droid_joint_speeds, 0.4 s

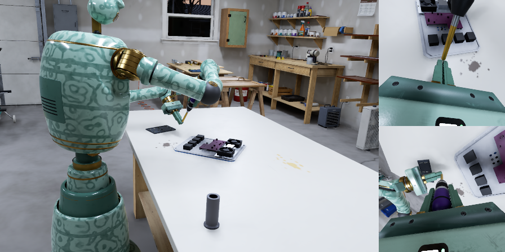R joints 68 48 -54 100 122 -98 -101, 507 -179 210, 4 51 -86, -7 -86 -51, 32. L joints 50 3 -45 70 92 -85 149, 513 -94 86, -5 -73 -69, -100 7 0, 2. Torso joints 307. Base. Camera -716 -1223 557, 72 63 -28, 66 -75 4

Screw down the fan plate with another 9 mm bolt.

[-0.03, -0.03, -0.01, -0.01, -0.05, 0.03, -0.01, 1.00, 0.00, 0.00, 0.00, 0.00, 0.00, 0.00, 0.00, 1.00, 0.000, 0.000, 0.000, 0.000]
